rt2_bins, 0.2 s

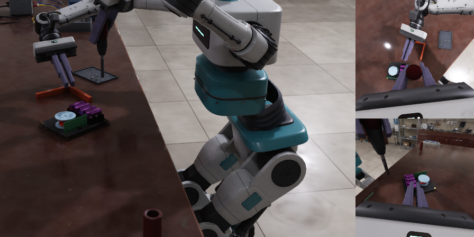R 549 -10 102, -25 85 -47, 97 24 -7, 8. L 456 -11 241, 33 -27 -91, -64 -77 0, 37. Base. Camera 589 1675 758, -20 -88 -42, -98 21 4

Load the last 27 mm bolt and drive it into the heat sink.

0 121 90 135 103 134 125 237 125 123 117 127 127 125 204 128 128 128
